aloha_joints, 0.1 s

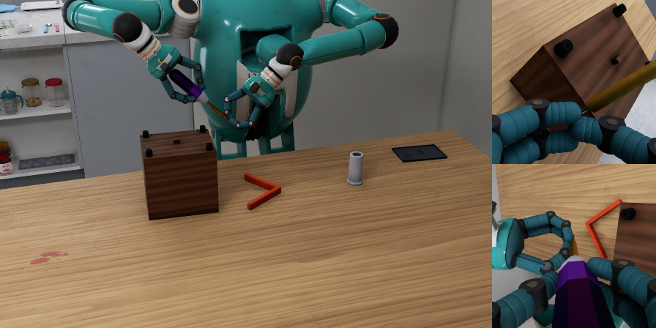R joints 63 95 -47 103 -42 73 -71, 414 -282 1089, 4 67 -74, 6 -74 -67, 21, tips 0 -18 145, 12 19 146, -12 20 146. L joints 93 29 -78 93 -84 40 -51, 417 -193 990, 0 -71 -71, -65 -54 54, 0, tips 0 5 129, 12 -4 130, -12 -3 130. Torso joints 482. Base. Camera 1937 -558 1650, -86 23 -45, 26 96 -1
[1.630, 0.501, -1.354, 1.617, -1.459, 0.703, -0.897, 0.00, 0.000, 0.005, 0.129, 0.012, -0.004, 0.130, -0.012, -0.003, 0.130, 1.104, 1.651, -0.819, 1.791, -0.735, 1.274, -1.245, 0.17, 0.000, -0.018, 0.145, 0.012, 0.019, 0.146, -0.012, 0.020, 0.146, 0.482, 0.000, 0.000, 0.000]

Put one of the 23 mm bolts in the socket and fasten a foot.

[1.628, 0.502, -1.356, 1.619, -1.461, 0.701, -0.895, 0.00, 0.000, 0.010, 0.129, 0.012, -0.009, 0.130, -0.012, -0.009, 0.130, 1.106, 1.651, -0.819, 1.790, -0.734, 1.277, -1.245, 0.05, 0.000, 0.007, 0.133, 0.012, -0.002, 0.138, -0.012, -0.003, 0.137, 0.483, 0.000, 0.000, 0.000]
